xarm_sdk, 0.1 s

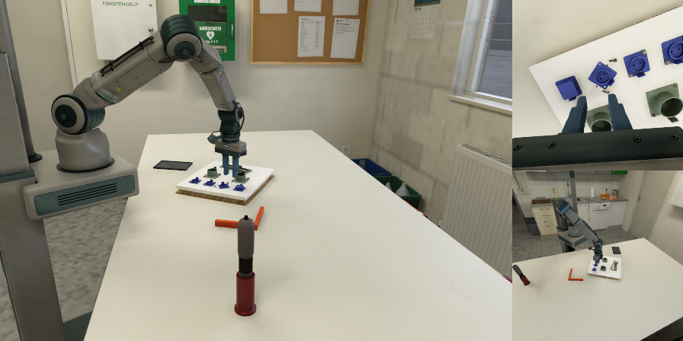R 515 -125 81, 0 0 -100, -25 97 0, 30. Base. Camera -253 -1186 569, 60 72 -34, 77 -64 2
arm.set_servo_cartesian([514.5, -125.0, 81.4, 179.8, 0.0, -165.6])
arm.set_gripper_position(233)
base.move(0.0, 0.0, 0.0)

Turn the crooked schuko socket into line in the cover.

arm.set_servo_cartesian([513.6, -125.1, 90.3, 179.7, -0.2, -165.6])
